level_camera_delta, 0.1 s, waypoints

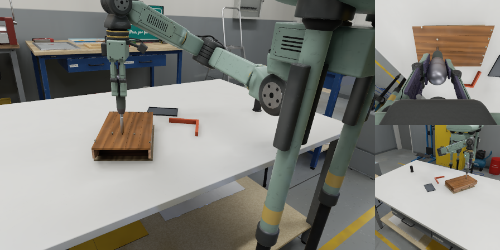R -199 234 796, -1 100 0, -8 0 100, 33. Base. Camera 460, 2 40 92, 100 -5 0

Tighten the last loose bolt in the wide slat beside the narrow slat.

R500500500501500498482 B500500500
